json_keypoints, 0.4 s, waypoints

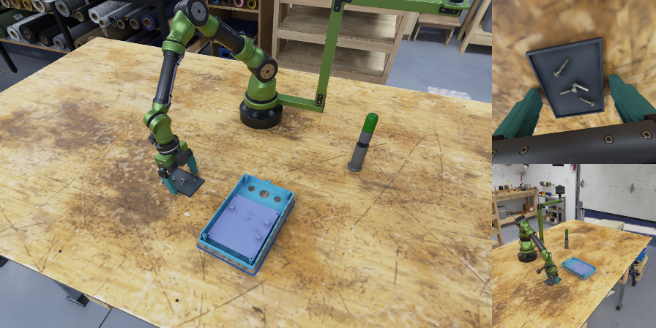R 418 -115 776, 3 20 -98, -98 17 0, 92. Camera 924 304 1481, -65 -26 -72, -36 93 -2
{"arm": {"points": [414.1, -139.4, 893.3, 473.3, -124.7, 775.8, 363.3, -105.3, 775.9]}}

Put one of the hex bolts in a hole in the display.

{"arm": {"points": [414.0, -140.7, 922.1, 471.7, -125.7, 804.7, 364.6, -106.8, 804.8]}}
